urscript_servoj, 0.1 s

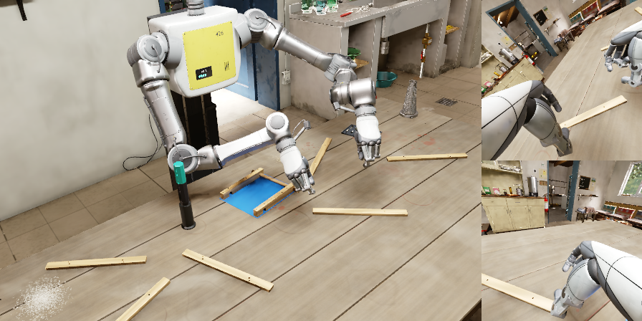R joints 32 11 -50 96 -14 -90 112, 663 -14 105, 38 32 -87, 70 -71 4, 24, tips 15 23 122, 17 79 123, 7 47 80, -11 44 71. L joints 47 43 -48 98 51 -59 19, 721 154 153, 4 -3 -100, -80 59 -5, 21, tips 15 -24 122, 17 -76 123, 6 -47 80, -11 -44 71. Torso joints 752. Base. Camera 1450 -845 876, -71 50 -50, 61 79 -7
servoj([0.5602, 0.1898, -0.8790, 1.6788, -0.2406, -1.5682, 1.9551]) # right
rq_move(196) # right
set_thumb([0.015, 0.023, 0.122]) # right
set_index([0.017, 0.079, 0.123]) # right
set_middle([0.007, 0.047, 0.080]) # right
set_ring([-0.011, 0.044, 0.071]) # right
servoj([0.8241, 0.7507, -0.8368, 1.7071, 0.8925, -1.0327, 0.3383]) # left
rq_move(203) # left
set_thumb([0.015, -0.024, 0.122]) # left
set_index([0.017, -0.076, 0.123]) # left
set_middle([0.006, -0.047, 0.080]) # left
set_ring([-0.011, -0.044, 0.071]) # left
set_torso([0.752])
set_base([0.000, 0.000, 0.0000])

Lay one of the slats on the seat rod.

servoj([0.5830, 0.1439, -0.9247, 1.5626, -0.2636, -1.5442, 2.0842]) # right
rq_move(197) # right
set_index([0.016, 0.079, 0.123]) # right
servoj([0.8419, 0.6510, -0.8791, 1.5488, 0.8906, -0.9387, 0.2478]) # left
set_thumb([0.016, -0.024, 0.122]) # left
set_index([0.017, -0.077, 0.123]) # left
set_middle([0.006, -0.047, 0.081]) # left
set_base([0.000, 0.000, -0.0001])
